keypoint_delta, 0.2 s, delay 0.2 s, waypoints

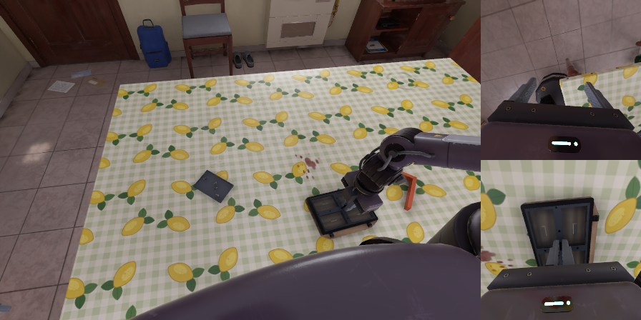R 333 668 294, -1 100 -1, 25 0 -97, 5. L -502 567 -32, 0 100 1, 18 -1 98, 98. Base. Head -20 55. Camera 699, 0 82 57, 100 0 0

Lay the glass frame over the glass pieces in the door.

R500501499500501504502501495 L499500500503499500503500500 B500501500
